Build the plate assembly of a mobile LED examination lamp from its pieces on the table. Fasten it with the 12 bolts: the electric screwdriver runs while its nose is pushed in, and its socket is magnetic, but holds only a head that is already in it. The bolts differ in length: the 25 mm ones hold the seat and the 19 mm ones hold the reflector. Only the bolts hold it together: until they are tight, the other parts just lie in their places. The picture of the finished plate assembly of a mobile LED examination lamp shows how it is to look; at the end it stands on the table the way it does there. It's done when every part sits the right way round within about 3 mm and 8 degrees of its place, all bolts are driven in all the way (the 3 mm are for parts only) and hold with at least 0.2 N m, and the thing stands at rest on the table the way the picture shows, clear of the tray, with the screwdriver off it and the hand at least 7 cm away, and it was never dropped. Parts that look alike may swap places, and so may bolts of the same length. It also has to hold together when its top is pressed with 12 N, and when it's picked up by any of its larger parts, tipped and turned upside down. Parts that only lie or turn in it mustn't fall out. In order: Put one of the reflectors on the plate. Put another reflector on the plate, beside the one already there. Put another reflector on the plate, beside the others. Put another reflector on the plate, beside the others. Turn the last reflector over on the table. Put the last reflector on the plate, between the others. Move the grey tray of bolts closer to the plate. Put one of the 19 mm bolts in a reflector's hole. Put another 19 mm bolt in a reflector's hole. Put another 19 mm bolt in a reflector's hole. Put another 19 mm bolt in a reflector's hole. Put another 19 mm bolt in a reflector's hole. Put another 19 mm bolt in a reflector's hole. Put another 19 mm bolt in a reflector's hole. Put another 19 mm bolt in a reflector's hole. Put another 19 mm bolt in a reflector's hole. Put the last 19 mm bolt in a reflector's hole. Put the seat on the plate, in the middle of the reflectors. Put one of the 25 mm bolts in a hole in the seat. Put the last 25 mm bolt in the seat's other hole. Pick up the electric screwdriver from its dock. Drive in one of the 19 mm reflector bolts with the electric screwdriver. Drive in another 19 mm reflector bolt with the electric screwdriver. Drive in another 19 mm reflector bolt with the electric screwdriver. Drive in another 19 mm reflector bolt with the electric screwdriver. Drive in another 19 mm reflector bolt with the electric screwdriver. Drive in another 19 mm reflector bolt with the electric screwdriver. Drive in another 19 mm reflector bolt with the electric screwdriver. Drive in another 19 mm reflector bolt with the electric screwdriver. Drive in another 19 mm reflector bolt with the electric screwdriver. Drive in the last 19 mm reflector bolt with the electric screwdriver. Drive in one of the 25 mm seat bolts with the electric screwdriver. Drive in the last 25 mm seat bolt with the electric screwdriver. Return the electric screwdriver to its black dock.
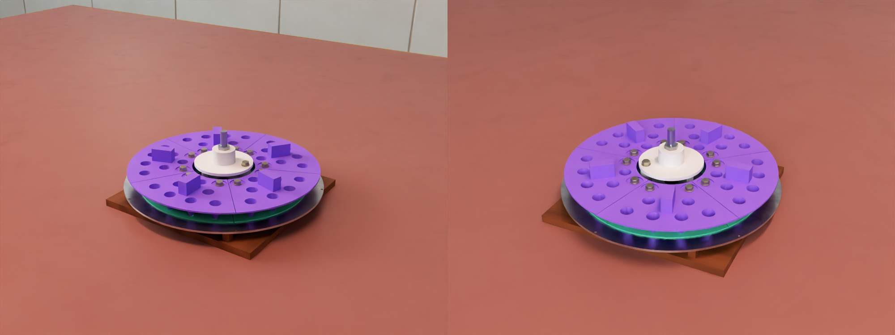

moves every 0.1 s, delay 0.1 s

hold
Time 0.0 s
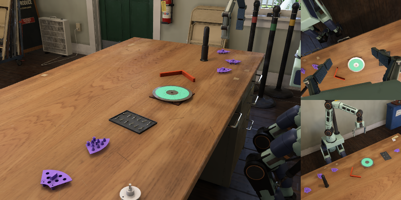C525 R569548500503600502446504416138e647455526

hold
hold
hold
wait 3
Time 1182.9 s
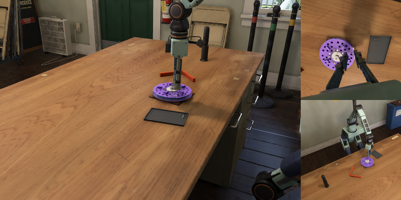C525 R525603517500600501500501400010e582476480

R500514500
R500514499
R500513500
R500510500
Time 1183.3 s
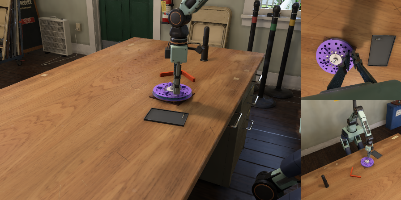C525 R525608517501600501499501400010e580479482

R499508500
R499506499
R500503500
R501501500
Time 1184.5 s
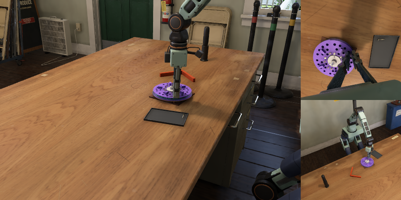C525 R525611517500600501499501400010e579480482

R500501500499500500490
hold
hold
hold
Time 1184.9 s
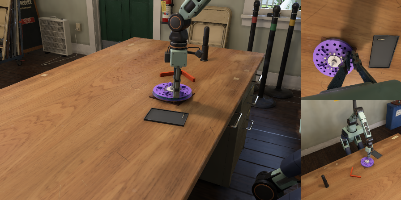C525 R525611517500600500499500400006e579481483

hold
hold
hold
hold
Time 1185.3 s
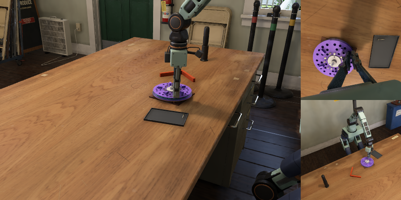C525 R525611517500600500499500400006e579481483

hold
hold
hold
hold
hold
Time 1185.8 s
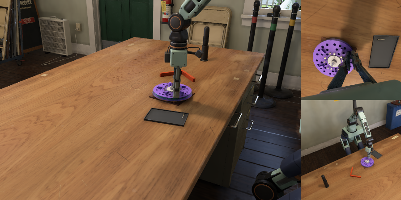C525 R525611517500600500499500400006e579481483

hold
hold
hold
hold
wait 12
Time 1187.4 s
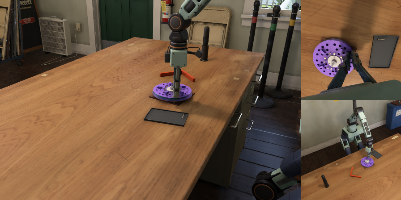C525 R525611517500600500499500400006e579481483

R500500500
R500497500
R500494500
R501487500
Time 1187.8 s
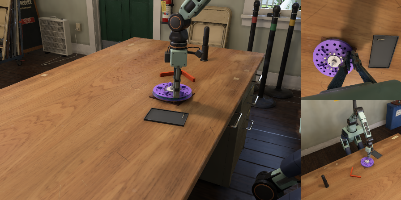C525 R525610517500600500499500400006e579480482

R503481501
R508475504500498500500
R513472508500496500500
R521475512500493500500
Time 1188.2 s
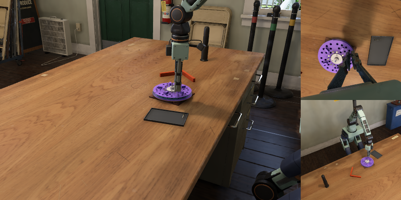C525 R528600518500600501502501400006e585474481

R530482516500490499500
R535494519500489499500
R537506520500488499500
R536520520500488500500
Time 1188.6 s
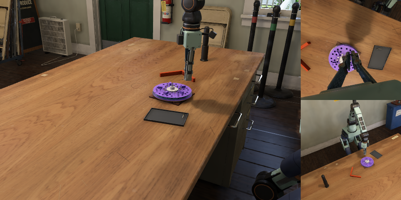C525 R541596525500600501516501401006e594470483

R532530519500490500500
R526535515500492499500
R520535511500494499500
R513529507501496500500
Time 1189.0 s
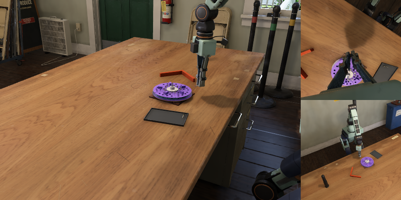C525 R554609532501600500530500405006e595475493

R507522504
R503514502
R501509501500500500500
R500504501
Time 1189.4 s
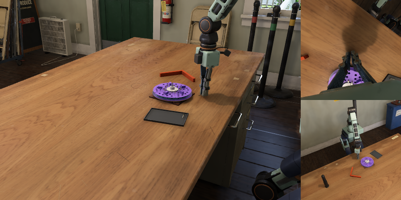C525 R557618534501600500533500405006e594478496

hold
R500501500
hold
hold
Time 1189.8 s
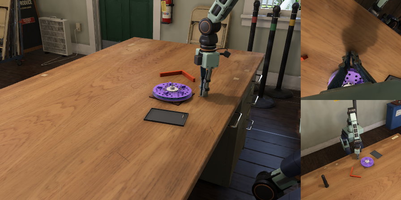C525 R557618534500600501533500405006e594478496

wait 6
R500501500500500500514
R500501500500500500507
hold
hold
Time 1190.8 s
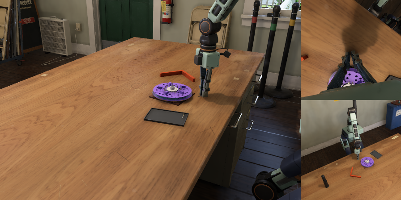C525 R557618534500600501533501406012e594478496

hold
hold
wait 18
R500499499
R500496499
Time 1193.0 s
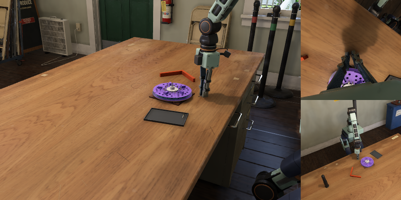C525 R557618534500600501533500405013e594478496

R500491500
R500487500498503500500
R501487500496507499500
R501488500494511498500
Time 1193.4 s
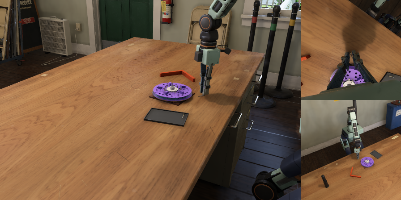C525 R557613534501600498528498404013e596476495

R501492500492516497500
R501496500490521497500
R501499500488523497500
R501500500488524496500
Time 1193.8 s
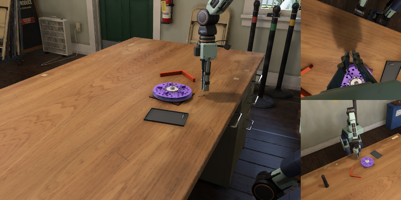C525 R557610534503598483499483401013e596479499

R501500500488524496500
R501501498487524497500
R501501499487524497500
R501500500488525496500
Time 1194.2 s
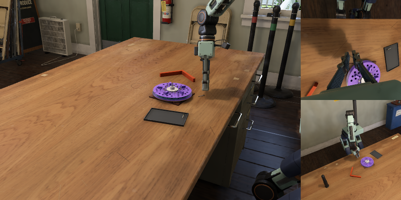C525 R558611534498593464462466414013e596485506

R501500500488524496500
R501500499488524497500
R501500500488524497509
R501500500488524497500
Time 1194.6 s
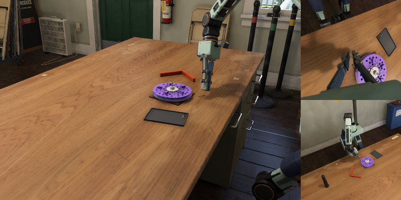C525 R558610533487586451432456441017e598490512

R500500500488524497500
R500500500488525497500
R501500500488525496500
R501500500487524496500
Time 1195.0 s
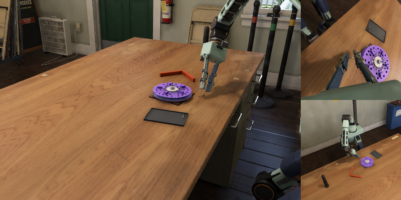C525 R558610533472577443414453479022e602494516

R500499500487524497500
R501499501488525497500e509502505
R501500500488525497500
R500500500488524497500
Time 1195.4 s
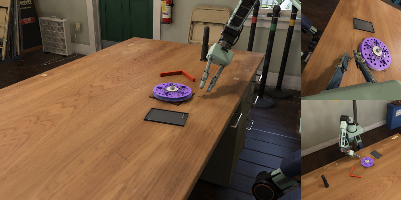C525 R558610533454568443412457521022e607495519

R501500501488524496500
R501500501488524496500
R500500501488524497500
R500500501488524497500
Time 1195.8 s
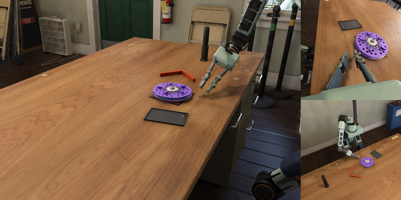C525 R558610534438561452425469558022e611494520

R501500501488524496500
R501500501488524496500
R501500501489524497500
R501501501489523497500
